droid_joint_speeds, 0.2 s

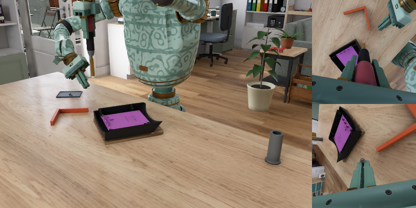R joints 70 45 -83 106 -98 45 9, 464 -50 865, 7 75 -66, 47 -61 -64, 4. L joints 114 17 -85 86 -120 124 -43, 498 51 1096, 0 -1 -100, -94 -34 0, 34. Torso joints 291. Base. Camera 1223 1035 1284, -69 -62 -37, -66 75 0

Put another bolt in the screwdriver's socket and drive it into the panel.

[-0.18, -0.16, 0.17, -0.18, 0.38, -0.25, -1.13, 1.00, 0.00, 0.00, 0.00, 0.00, 0.00, 0.00, 0.00, 0.78, 0.000, 0.000, 0.000, 0.00]
